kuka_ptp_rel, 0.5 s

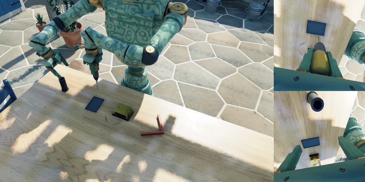R joints 38 51 -31 97 129 -130 -24, 407 -303 209, -21 33 -92, -96 -22 14, 90. L joints 80 -1 -80 89 118 -124 41, 389 -80 280, 0 -1 -100, -100 0 0, 31. Torso joints 400. Base. Camera 1056 444 983, -64 -26 -72, -41 91 3

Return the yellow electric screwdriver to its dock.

R: PTP_REL {A1 0.17, A2 -0.12, A3 -0.16, A4 -0.04, A5 -0.01, A6 -0.07, A7 0.17}
L: PTP_REL {A1 -0.06, A2 0.18, A3 0.07, A4 0.09, A5 -0.02, A6 0.02, A7 -0.11}
L: GRIP(0.0)
SET_base({forward 1.4, left -96.4, turn_left 0.01})
